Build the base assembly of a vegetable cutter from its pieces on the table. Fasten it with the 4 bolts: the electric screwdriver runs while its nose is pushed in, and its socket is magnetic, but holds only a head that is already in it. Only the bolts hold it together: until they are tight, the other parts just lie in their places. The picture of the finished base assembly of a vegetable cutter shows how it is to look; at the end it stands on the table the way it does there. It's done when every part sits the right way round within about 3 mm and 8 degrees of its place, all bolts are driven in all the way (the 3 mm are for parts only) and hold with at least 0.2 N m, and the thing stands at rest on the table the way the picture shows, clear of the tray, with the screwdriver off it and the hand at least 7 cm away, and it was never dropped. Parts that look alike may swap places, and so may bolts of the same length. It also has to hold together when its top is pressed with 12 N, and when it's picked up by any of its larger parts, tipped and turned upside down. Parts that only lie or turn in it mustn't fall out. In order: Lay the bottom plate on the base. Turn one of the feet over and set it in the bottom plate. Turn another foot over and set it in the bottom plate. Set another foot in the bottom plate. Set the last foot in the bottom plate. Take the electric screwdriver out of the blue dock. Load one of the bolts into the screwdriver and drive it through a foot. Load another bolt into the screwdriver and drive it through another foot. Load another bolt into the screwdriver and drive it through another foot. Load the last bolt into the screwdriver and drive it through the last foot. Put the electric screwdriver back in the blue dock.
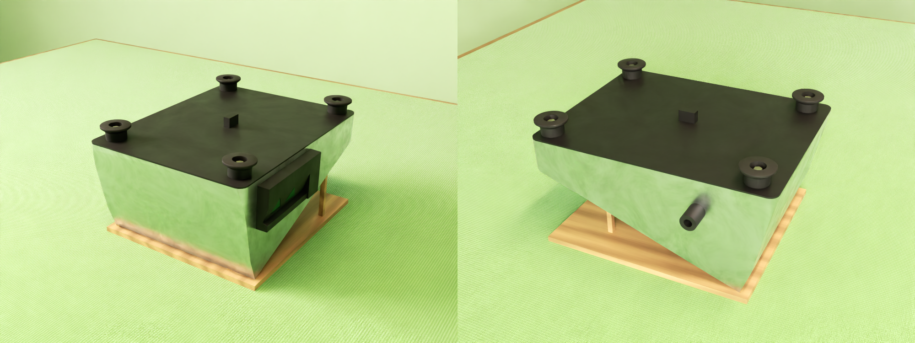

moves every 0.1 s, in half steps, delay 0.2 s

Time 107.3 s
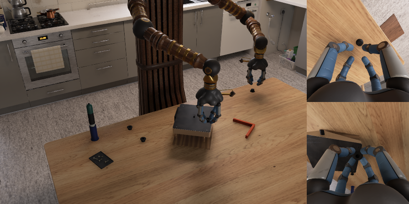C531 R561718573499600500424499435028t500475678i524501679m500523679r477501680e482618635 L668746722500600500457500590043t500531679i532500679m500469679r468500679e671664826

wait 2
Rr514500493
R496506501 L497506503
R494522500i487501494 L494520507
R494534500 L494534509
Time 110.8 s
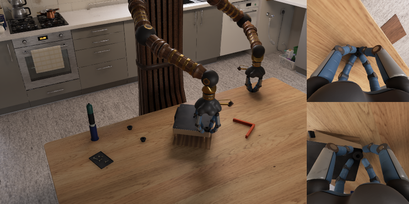C531 R560732572499600500424500435045t500467679i533500679m500532679r466500679e485627637 L667762724500600500457500590018t500519680i519500680m499481680r481500679e666670827

hold
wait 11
R498498501
R496488501 L498486501m502514493
R495472503 L496468499
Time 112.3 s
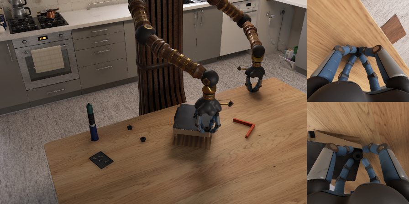C531 R560732572499600500424500435045t500467679i533500679m500532679r467500679e485627637 L667762724500600500457500590018t500518679i519500680m500481680r481500678e666670827

R497456505501500498500e491474494 L493454496499500502500
R500446508502498494500 L488448492499500504500e514484493
R500446515506496487500 L480446482495500509500m501514493
R498454522508494479500 L467450468494500515500
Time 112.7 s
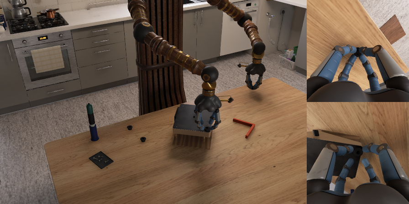C531 R560726573500600500424500435045t500467679i533500679m500532679r467500679e483624636 L666755724499600500457500590018t500518679i519500680m500481680r481500678e667669827

R498468529509492473500 L455454453490500520500
R500472531511490468500t500499500m500501500r499500500 L446454438489500526500r509500496
R499474533511490466500 L445454433488500530500
R499474533511490466500 L445452435486500529500e496518462
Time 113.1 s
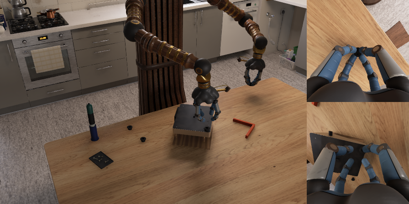C531 R561716578516599506429516432045t500467679i533500679m500532679r467500679e470620635 L658744715487599494457500590018t500518679i519500680m500481680r481500678e668668825

R503472536512488464500 L445452435484500529500
R503472536512488464500i501500500m500501500 L442456432483500531500
R502474538511490466500e457546520 L444456433485500531500
R502474538511490466500 L445456433486500529500t500492496
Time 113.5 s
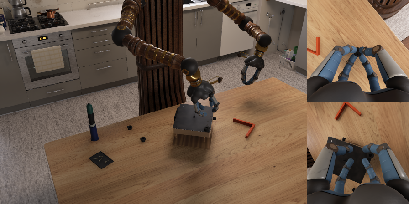C531 R563710586540590516442538428047t500466679i533500679m500533679r466500679e454627637 L645733699465592484458500591018t500518679i519500680m500481680r481500679e667672816

R503472536512490464500 L445456433486500529500
R503474534512490464500 L444456431486500529500r510500495e487522449
R503476534509490465500 L443456429484500529500
R504478538507492465500e480560530 L442456430484500529500
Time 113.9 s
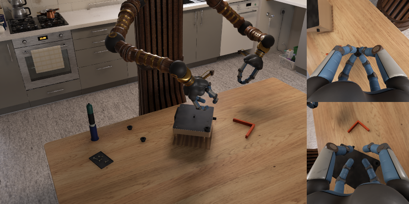C531 R565704594560576526460557428048t500466679i534500679m500534679r466500679e444638642 L632723684445580476458499591018t500518679i519500680m500481680r481500679e664678806

R504476538506494462500 L441454434485498531500
R503476536506494462500 L442452437485498531500e478522451
R503476536506494462500 L442454437484498529500
R503476536506496462500t500499500r499500500 L446458438484498529500
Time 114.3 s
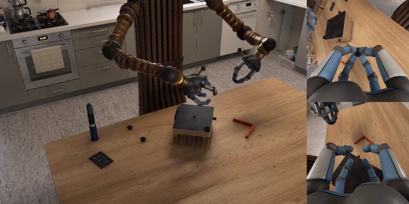C531 R566698601576556533481568429048t500466679i534500679m500534679r466500679e437651650 L619713667429562468458499591018t500518679i519500680m500481680r481500679e660683795

R505476536506496464500e504560538 L445460435485498531500
R507476537506494464500 L440458432485500531500
R507478537506494464500 L437456433484500529500e468514442
R507480537506496464500 L438454431484498529500
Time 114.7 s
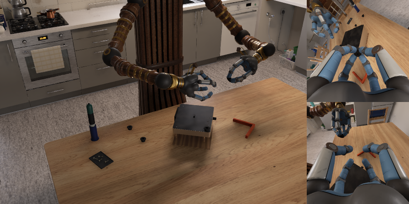C531 R567692609587532538502573432049t500465679i534500679m500534679r466500679e435665659 L606702652417541463458499591018t500518679i519500680m500481680r481500679e655687784

R507480535504496468500 L441454434486496529500
R504484530505496474500 L443458441486498529500e465512447
R504488522503496480500 L450464449487498525500
R504492516502498486500 L457472453488498522500
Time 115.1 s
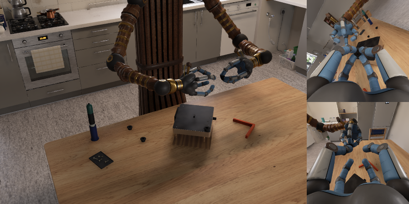C531 R569687616591511541521573434049t500465679i534500679m500534679r465500679e438677668 L594693638411521460459499591018t500518679i519500680m500481680r481500679e648690771

R502494509 L466478464491498516500
L475484477495498511500
L487490488
L494496498497498503500
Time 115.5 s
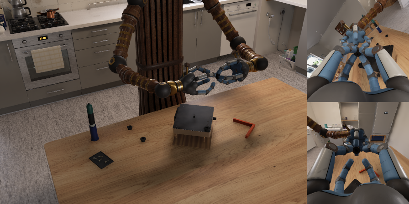C531 R569685619591501542529571436049t500465679i534500679m500534679r465500679e440682671 L584685627409502459459500591018t500518679i519500680m500481680r481500679e641691761

L501498502m502514493
L501500502500498500500
L501498502
L499498504
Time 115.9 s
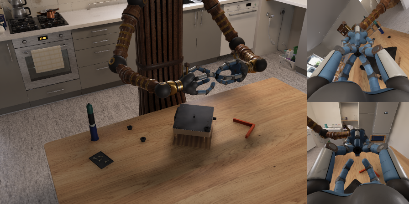C531 R569685619591501542529571436049t500465679i534500679m500534679r465500679e440682671 L583685626409500458458500591018t500518679i519500680m500481680r481500679e640692760

Li487499494
hold
hold
hold
R503498505
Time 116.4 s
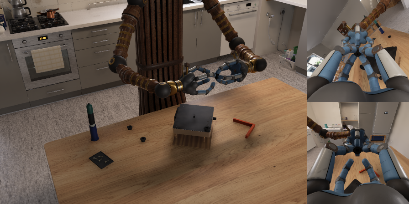C531 R569685619591501542529571436049t500465679i534500679m500534679r465500679e440682671 L583685626409500458458500591018t500518679i519500680m500481680r481500679e640692760

R512498509
R521498516e512498493 Lt501492496
R526498517 Lt501492496
R526498517 Lt501492496
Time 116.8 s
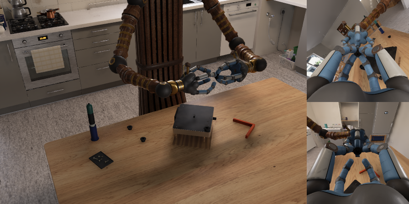C531 R570685619591501542529571436049t500465679i534500679m500534679r465500679e441682671 L583685626409500458458500591018t500518679i519500680m500481680r481500679e640692760

R523498515 Lt501492496
R518498509 Lt501492496
R509498506 Lt501492496i487499493
Lt501492496
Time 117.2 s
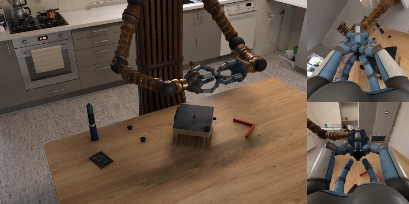C531 R577685623591501542529571436049t500465679i534500679m500534679r465500679e443683671 L583685626409500458458500591018t500518679i519500680m500481680r481500679e640692760

Lt501492496m501515492
Lt501492496
R501498502t500505500i495500500m500494500r505500500 Lt501492496
Lt501492496
Rt500505500i495500500m500494500 Lt501492496i487500493
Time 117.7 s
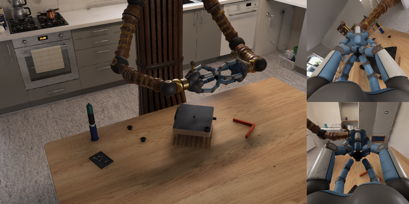C531 R577685623591501542529571436049t500465679i534500679m500534679r466500679e443683671 L583685626409500458458500591018t500518679i519500680m500481680r481500679e640692760

Rt500505500i495500500m500494500r505500500 Lt501492496
Rt500505500i495500500m500494500r505500500 Lt501492496
Rt500505500i495500500m500494500r505500500 Lt501492496
Rt500505500i494500500m500493499r505500500 Lt501492496
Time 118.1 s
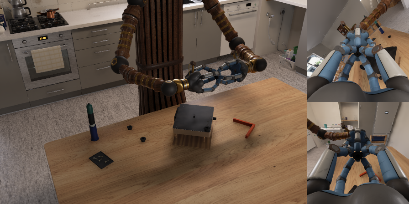C531 R577685623591501542529571436035t500472679i528500679m500527679r471500679e444683671 L583685626409500458458500591018t500518679i519500680m500481680r481500679e640692760

Rt500500499i494500500m500499499r505500500 Lt501492496
Rt500502499i497500499m500495498r502500499 Lt501492496
Rt500506497i494500496m500491495r507500496 Lt501492496r509500495
Rt500509496i490500494m500486494r511500494 Lt501492496m501514493
Ri489500494 Lt501492496
Lt501492496
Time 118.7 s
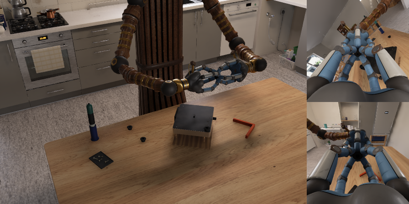C531 R577685623591501542529571436030t500474679i524500680m500524680r475500680e444683671 L583685626409500458458500591018t500519679i519500680m500481680r481500679e640692760

Lt501492496
Ri490500495 Lt501492496
Lt501492496
Lt501492496
Lt501492496
Lt501492496
Lt501492496
Lt501492496
Lt501492496
Lt501492496
Lt501492496
Lt501492496
Lt501494497i490499495m501511495r507500497
Lt500498499i497500498m500504498r502500499
Rm499487494 Lt500501500i501500500m500499500r499500500
Lt500501500i501500500m500499500r499500500
Lt500502500i501500500m500498500r498500500
Lt500502500i502500500m500498500r498500500
Lt500506499i506500499m500493499r494500499
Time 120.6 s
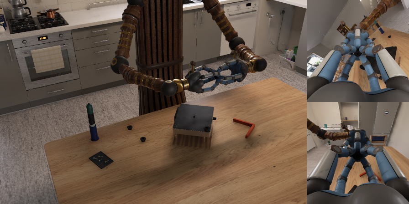C531 R577685623591501542529571436028t500476679i523500679m500523680r475500679e444683671 L583685626409500458458500591021t500520680i521500680m500479680r480500679e640692760

Lt500510499i510500499m500490499r489500500
Li510500499m500490499
Rm500487494 Lt500506500
Li503500500m500497500
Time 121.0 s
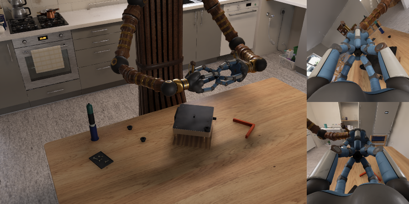C531 R577685623591501542529571436028t500476679i523500679m500523680r475499679e444683671 L583685626409500458458500591036t500528679i527500679m500472679r473500678e640692760

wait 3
Ri491500496
hold
L503498505
L516498510
R498498501 L529498516e515492504
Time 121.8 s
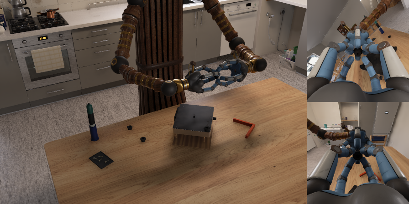C531 R577685623591501542529571436028t500476679i523500679m500523680r475499679e444683671 L583685626409500458458500591044t500532679i532500679m500468679r468500679e640692760

R486496496 L539498523501500498500
R473496491498498499500e492488490 L544498528502500494500
R465500484491496504500 L546498535505502489500
R464504480482496505500 L546500537509502484500
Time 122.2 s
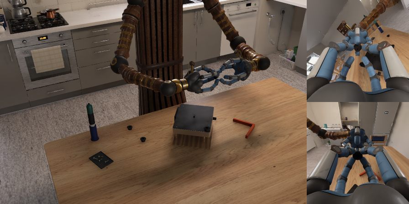C531 R575684622591501542529571436028t500476679i523500679m500523680r475499679e443683671 L590685629410501457457500590044t500532679i532500679m500468679r468500679e642691763

R470508481475496508500 L543500539510502478500
R474510483470494511500 L540500538512500472500
R474510483467492514500 L539500540515500469500e557456520
R472510480467492514500 L539500540515502467500
